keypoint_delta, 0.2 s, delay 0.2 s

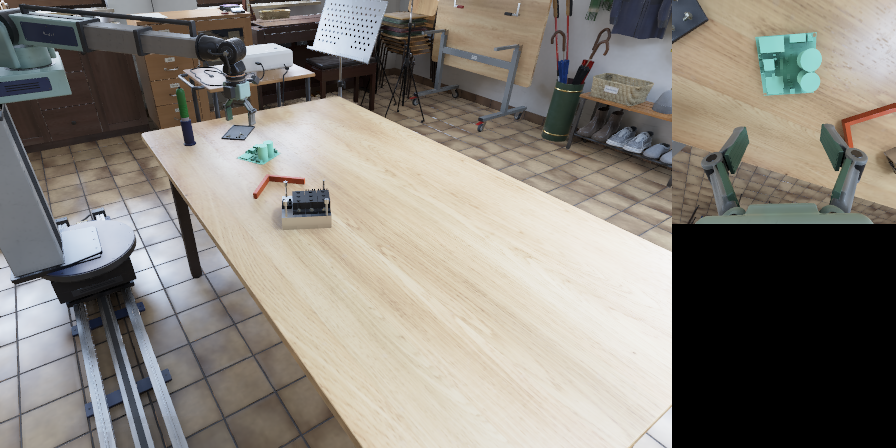R -323 517 1421, 0 100 -1, 87 0 -50, 88. Base. Camera 1428, 0 55 84, 100 -1 0

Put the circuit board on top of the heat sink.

R516513505488500468512500534 B500500500
